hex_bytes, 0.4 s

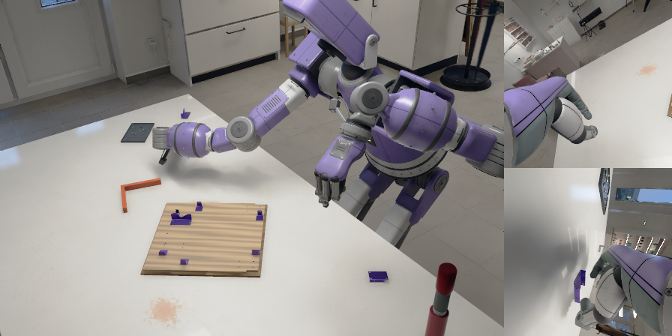R -271 965 1682, 71 54 45, -53 0 85, 25, tips 16 19 107, 17 74 108, 6 44 74, -10 40 66. L 129 664 888, 0 100 0, 67 0 74, 5, tips 15 -32 124, 15 -62 125, 7 -44 74, -10 -41 66. Base. Camera 983, -3 55 84, 100 6 0

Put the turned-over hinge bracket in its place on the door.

7AF7F77D680C83C7EFBE0800800800800800800800800800800800800800800800800800800F1A800800800800800800800800800800800800800800800
